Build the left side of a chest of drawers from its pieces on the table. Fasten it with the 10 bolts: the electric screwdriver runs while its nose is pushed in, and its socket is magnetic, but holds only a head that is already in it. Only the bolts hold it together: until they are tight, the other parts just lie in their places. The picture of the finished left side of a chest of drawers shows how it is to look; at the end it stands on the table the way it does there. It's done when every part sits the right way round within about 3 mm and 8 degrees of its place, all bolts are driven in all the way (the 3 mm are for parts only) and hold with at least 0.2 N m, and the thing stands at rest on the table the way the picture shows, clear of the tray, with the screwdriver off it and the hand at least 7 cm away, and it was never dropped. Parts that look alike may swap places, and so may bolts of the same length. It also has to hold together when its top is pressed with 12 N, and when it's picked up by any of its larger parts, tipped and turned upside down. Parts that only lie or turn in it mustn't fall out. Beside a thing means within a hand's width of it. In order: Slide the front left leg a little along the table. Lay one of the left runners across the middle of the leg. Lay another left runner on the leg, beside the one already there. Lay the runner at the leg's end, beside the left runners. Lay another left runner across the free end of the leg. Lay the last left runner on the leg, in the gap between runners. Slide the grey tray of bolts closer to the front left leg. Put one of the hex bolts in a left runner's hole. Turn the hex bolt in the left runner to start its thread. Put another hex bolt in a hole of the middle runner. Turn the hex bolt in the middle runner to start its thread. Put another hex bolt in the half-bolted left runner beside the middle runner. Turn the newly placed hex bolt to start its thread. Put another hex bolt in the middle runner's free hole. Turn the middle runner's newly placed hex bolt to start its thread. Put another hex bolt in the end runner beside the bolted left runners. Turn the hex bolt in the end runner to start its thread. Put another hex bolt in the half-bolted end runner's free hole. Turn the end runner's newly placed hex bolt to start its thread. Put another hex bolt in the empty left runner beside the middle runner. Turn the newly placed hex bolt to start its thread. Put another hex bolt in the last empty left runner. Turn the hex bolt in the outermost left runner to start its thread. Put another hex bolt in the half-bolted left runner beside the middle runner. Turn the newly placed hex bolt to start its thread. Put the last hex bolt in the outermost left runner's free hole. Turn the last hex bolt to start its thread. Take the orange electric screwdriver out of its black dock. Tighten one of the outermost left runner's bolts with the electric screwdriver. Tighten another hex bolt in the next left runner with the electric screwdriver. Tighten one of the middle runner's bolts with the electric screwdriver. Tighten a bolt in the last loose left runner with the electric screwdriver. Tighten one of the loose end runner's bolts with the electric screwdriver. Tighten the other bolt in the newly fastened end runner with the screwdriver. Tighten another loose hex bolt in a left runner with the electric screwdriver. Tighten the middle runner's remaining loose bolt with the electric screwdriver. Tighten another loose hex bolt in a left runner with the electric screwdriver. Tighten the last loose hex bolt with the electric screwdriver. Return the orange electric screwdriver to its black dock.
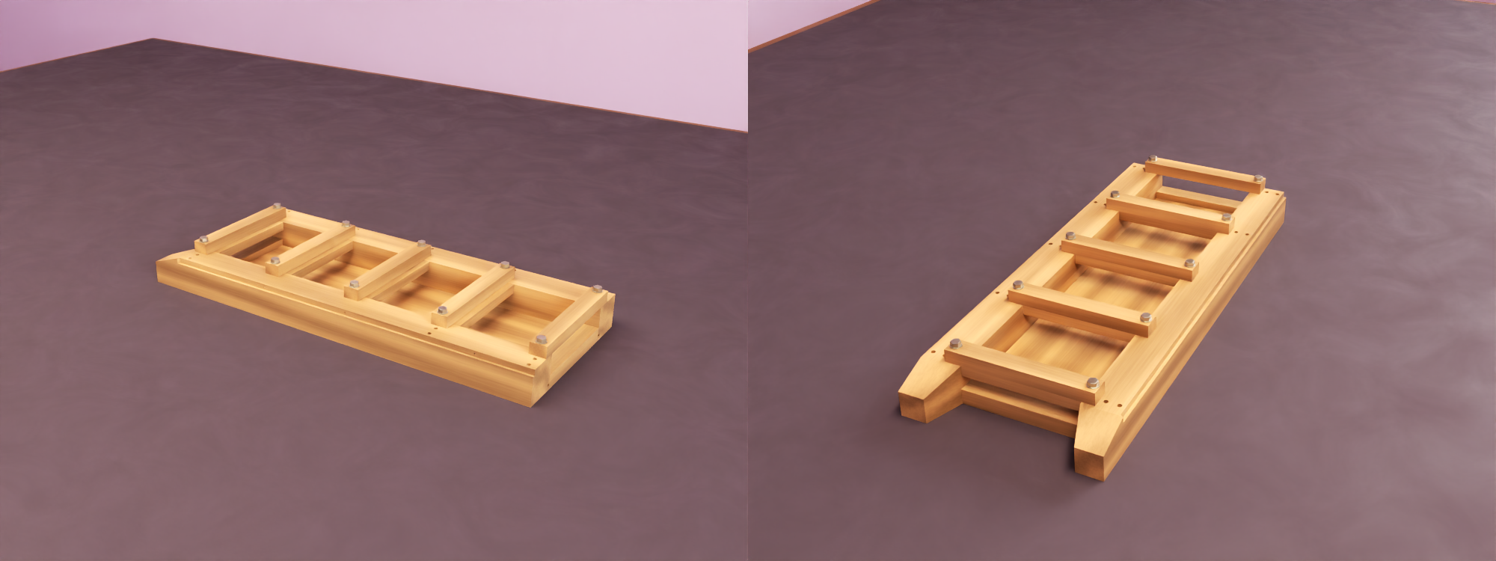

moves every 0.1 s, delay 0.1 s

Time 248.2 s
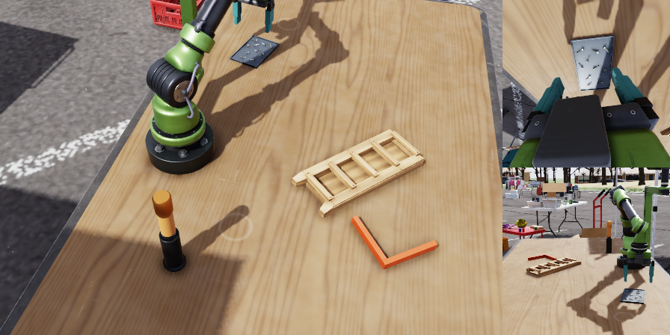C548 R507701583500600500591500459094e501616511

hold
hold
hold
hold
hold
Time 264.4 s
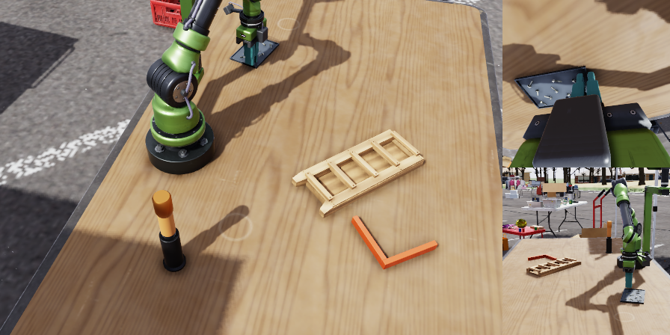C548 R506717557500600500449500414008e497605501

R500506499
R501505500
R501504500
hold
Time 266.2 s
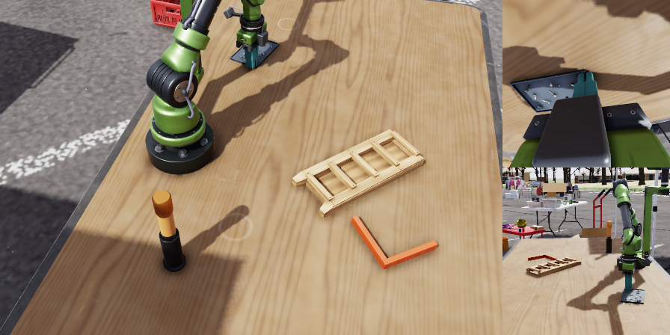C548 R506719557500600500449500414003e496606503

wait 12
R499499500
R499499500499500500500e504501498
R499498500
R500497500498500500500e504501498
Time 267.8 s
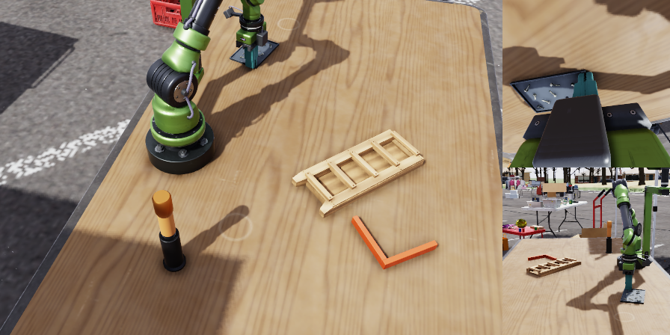C548 R506719557500600499449500414003e497606503

R500495500
R500495500498499500500
R500496499498499500500
R501494499498499500500
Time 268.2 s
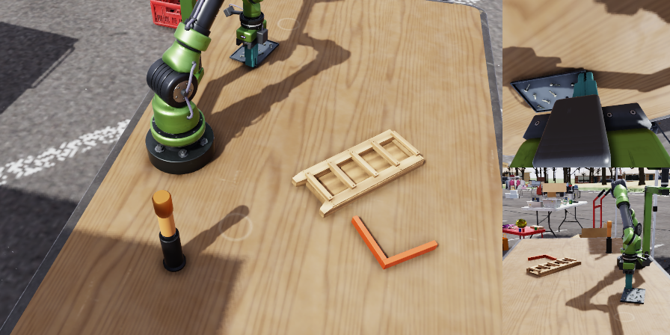C548 R506718557500600497449497414003e497607503

R502494498
R504496497499497500500
R507498494499496500500
R509499492499494499500
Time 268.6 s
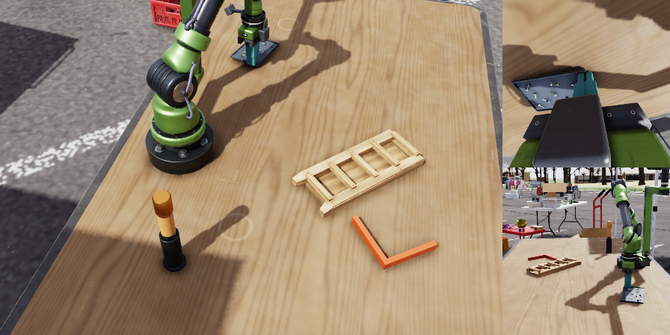C548 R508716555499600495453496412003e498606502

R511499490500493499500
R514498488500492500500e508499490
R516498486500491500500
R517498485500491499500
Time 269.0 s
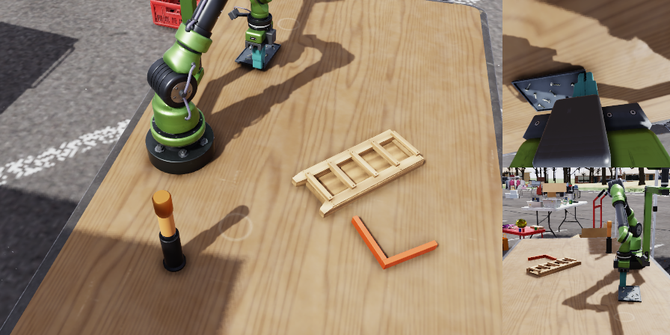C548 R513716550500600496464496407003e501606497

R516498486499490499500
R516498486499491499500
R517499486500492499500
R519499485500492499500
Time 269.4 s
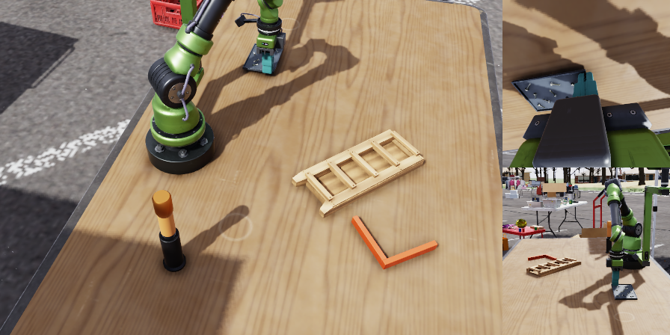C548 R520716544501600496478496403003e503605493

R518498485500492500500
R517498485500492500500
R517499486500493499500
R518499485499493499500
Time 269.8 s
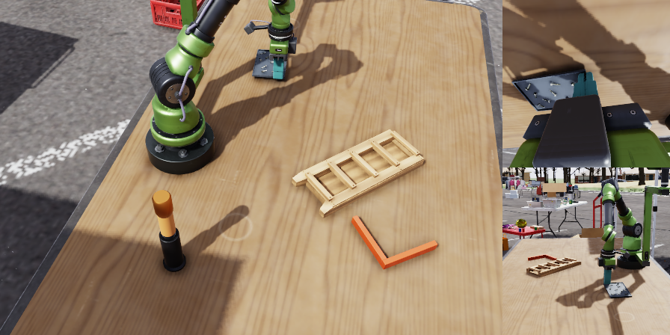C548 R528716538501600496490496401003e505605488

R518499485499494499500
R517500485500494499500
R518500485500494499500
R518499485500495500500
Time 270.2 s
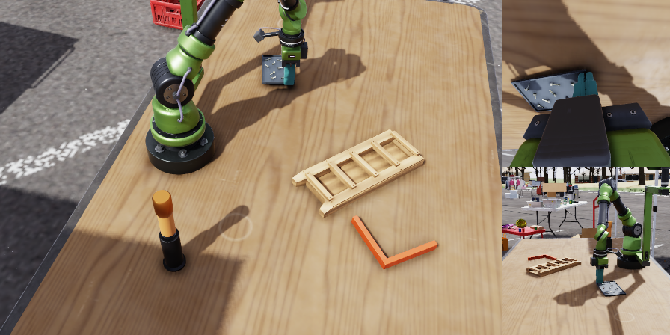C548 R535717531502600496500496400003e507605484

R518498485500495499500
R518498485500495499500
R519498485499496499500
R518498486499496499500
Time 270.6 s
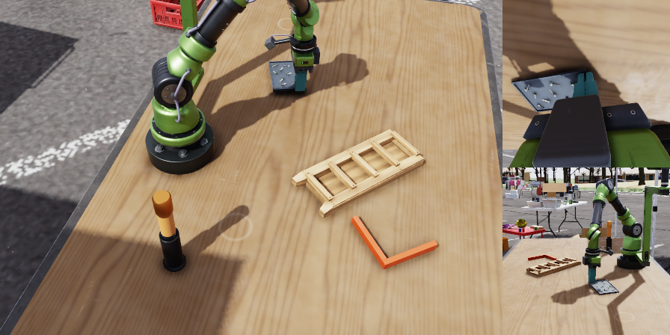C548 R543716524502600496508496400003e509606480

R518498486500496499500
R517498486500496500500e508504488
R517499487500497500500
R517499487500497499500
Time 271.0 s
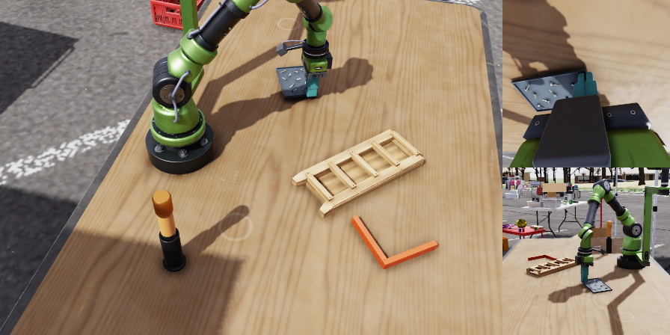C548 R550716518502600496514496401003e512608475

R517499486500497499500
R517499486500497499500
R517499485500497499500
R517499485500497499500
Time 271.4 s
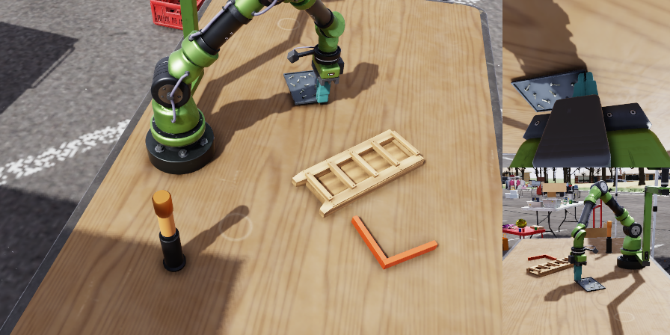C548 R557717512503600496519496402003e514609472

R518499485500498499500
R517499486500498500500
R516498487500498500500
R514498489500498500500
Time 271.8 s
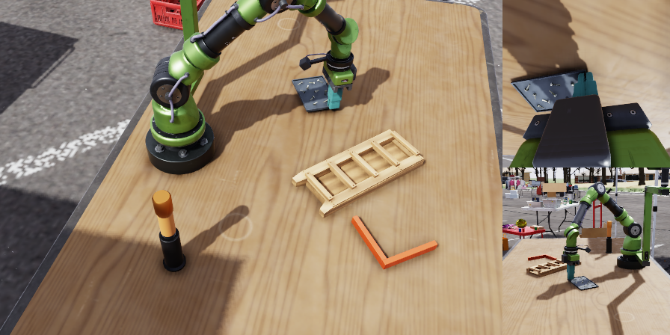C548 R565717506503600497522496403003e517611468

R512499490
R510500492501499500500
R508501494
R504501498501499500500
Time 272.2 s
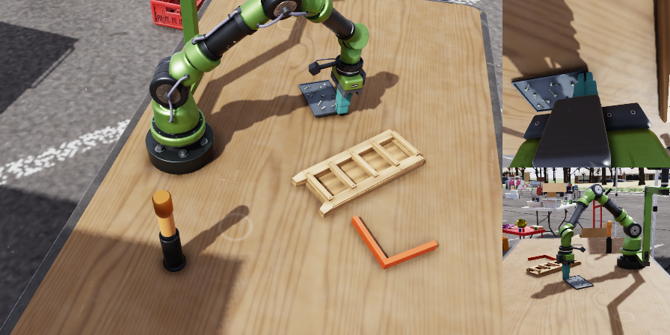C548 R569717502502600498524497403003e518613466

R502501499502500501500
R501501499
hold
R500500500500500500500
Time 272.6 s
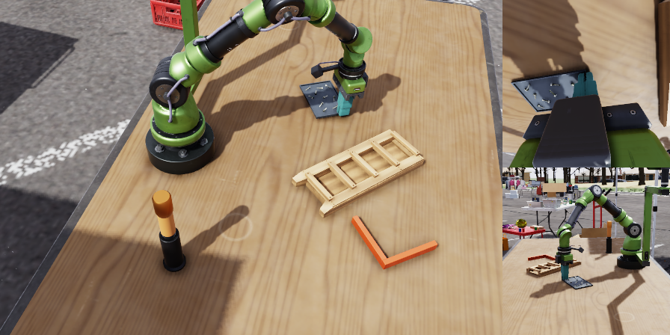C548 R569718502501600500524499403003e519614465

R501500500501500501500
hold
hold
hold
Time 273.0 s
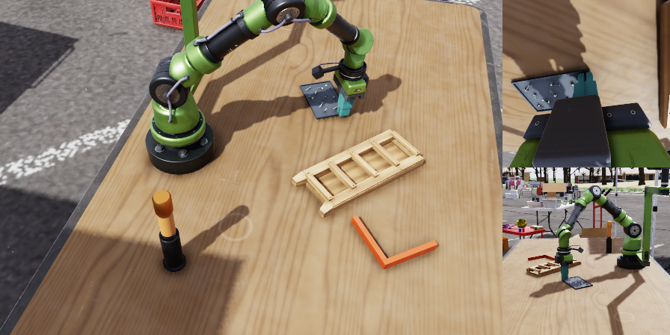C548 R569719502500600501525501403003e520614464

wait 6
R500501500500501500514
R500501500500501500506
R500500500
hold
hold
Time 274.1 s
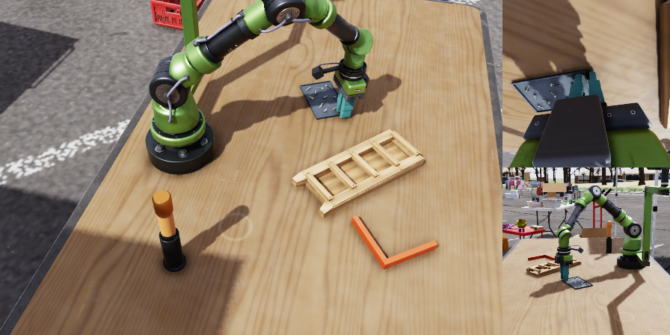C548 R570719502500600501524501403017e520614464

hold
hold
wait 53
R500499500
R500497500
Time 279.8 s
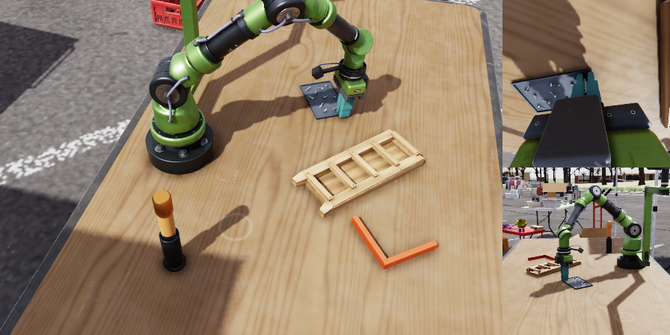C548 R569719502500600501524501403007e520614464

R500494500
R499489501500499500500
R499484504500498500540
R498480511500496500540
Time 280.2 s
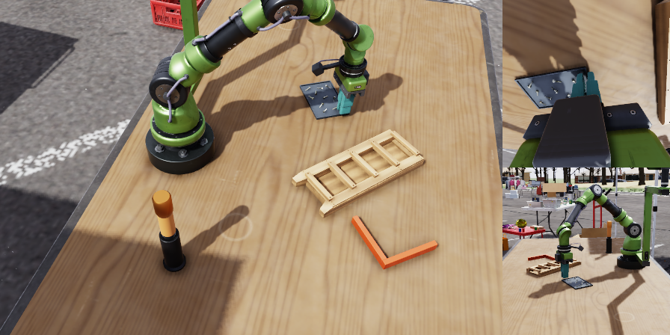C548 R569714503500600501525501403007e518612464

R497480519500493500540
R495484527500491500540
R493491533500490500540
R494498534500490500540
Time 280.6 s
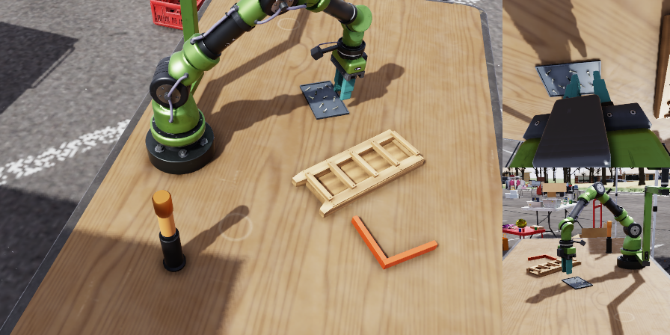C548 R567707514500600501537501407042e516611469

R496504529500492500540
R497506520500494500538
R497506512500496500500
R498503506
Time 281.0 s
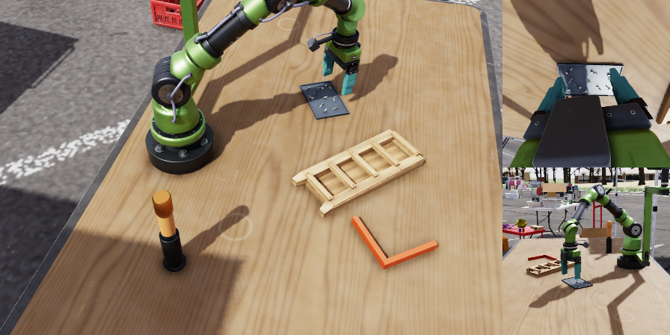C548 R566709523500600500546500411094e519614474

hold
hold
hold
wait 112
R500500500501499499460
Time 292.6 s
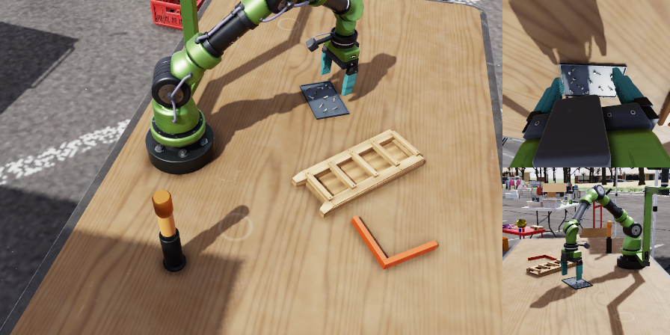C548 R565710524500600501546500411094e519614475

R500501499502498497460
R499501499505498495460e496494487
R497501498509496492500
R496502497512494488500
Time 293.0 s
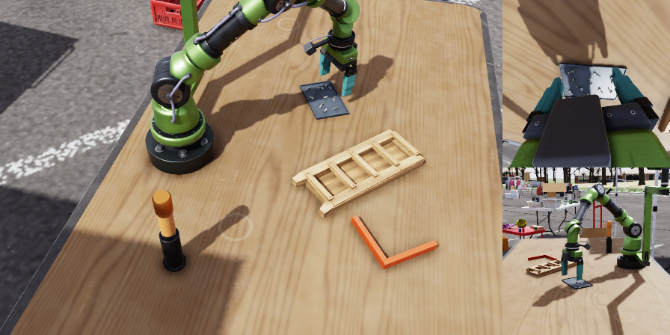C548 R565710523508599508550503414081e517611470

R496503497515492484460
R496503497516492482460
R495502496516492481460
R494503497515492482500
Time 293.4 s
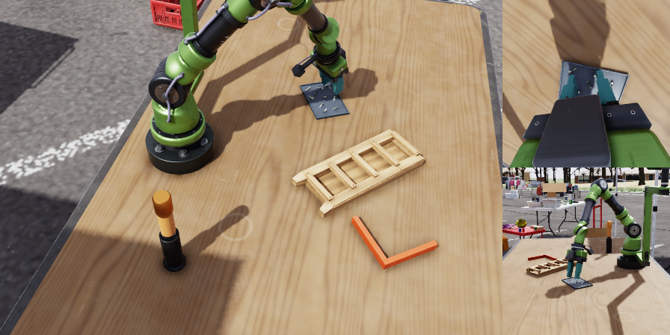C548 R563711522531590532561507421024e508604463

R493503499513493484500e483488526
R495502499512494484500
R498501497511494483500
R498501497511495484500
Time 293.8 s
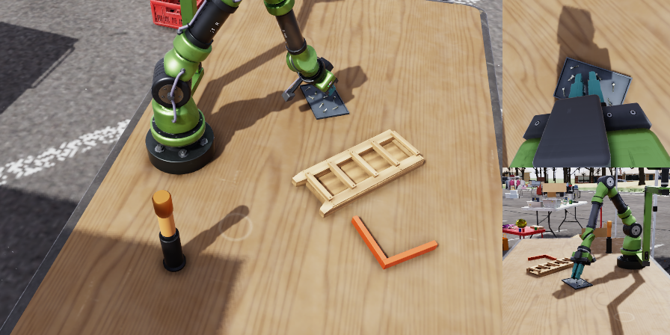C548 R561713521547572551570504429013e504601473

R497502497509496487500
R497502498506497490500
hold
R500500500501500498500
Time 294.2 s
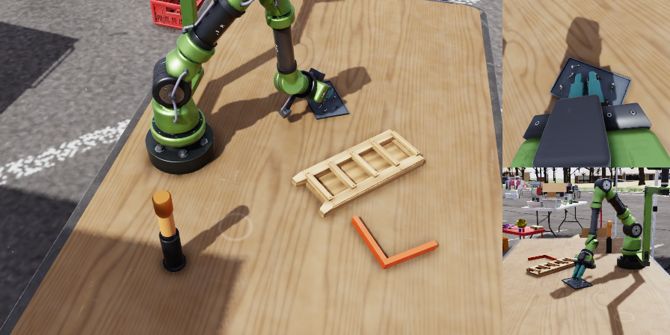C548 R559713520554560559573500432013e509605473

hold
hold
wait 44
R500501500
R500503500
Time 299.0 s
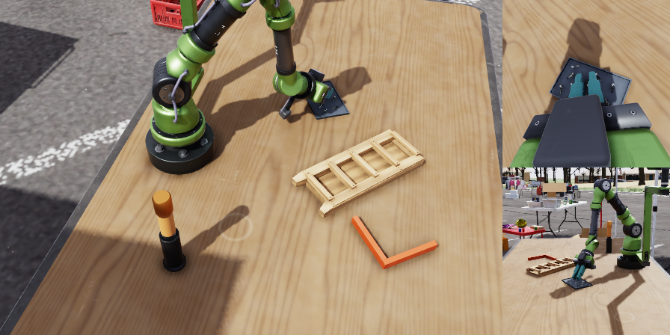C548 R559713520555559559573500432013e509605473

R500505500
R500506500
R500505500
R500504500
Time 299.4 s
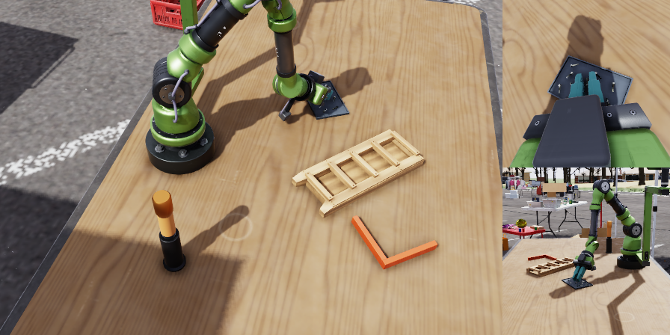C548 R559716520555559559573500432013e511607473

hold
R500501500500500500496
hold
R500500500500500500496
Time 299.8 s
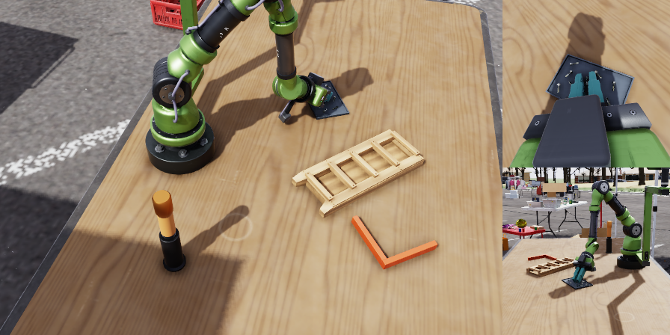C548 R559716520555559559573500432013e512607474

R500500500500500500497
R500500500500500500497
hold
hold
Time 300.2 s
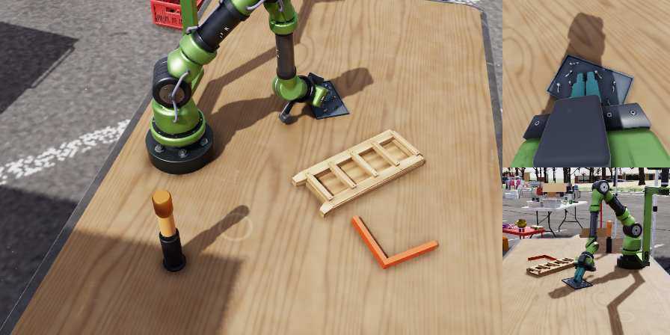C548 R559716520555559559573500432006e512607474

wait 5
Re503502486
hold
hold
R500500501
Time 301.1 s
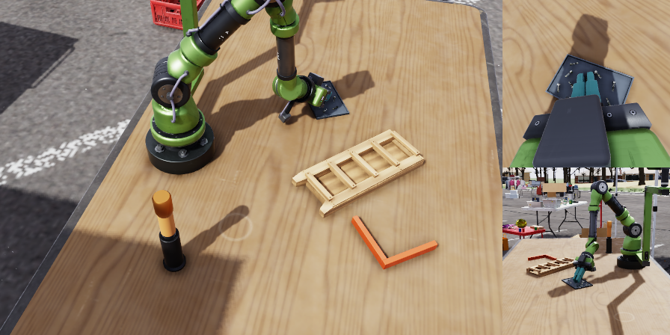C548 R559716520555559559573500432006e513608470

hold
hold
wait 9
R500498500
R500496500499500500500
